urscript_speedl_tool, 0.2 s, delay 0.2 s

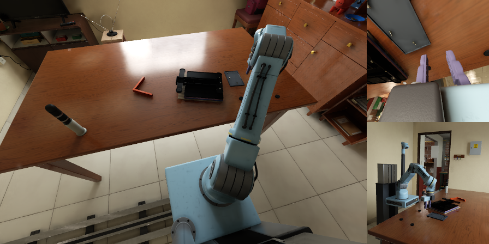R 393 534 698, 0 100 -3, 99 0 -11, 33. Base. Camera 625, 0 84 54, 100 0 0

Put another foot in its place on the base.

speedl(in_tool([0.000, 0.000, 0.000, 0.00, 0.00, 0.00]), a=5)
rq_move(137)
set_base([0.000, -0.211, 0.00])
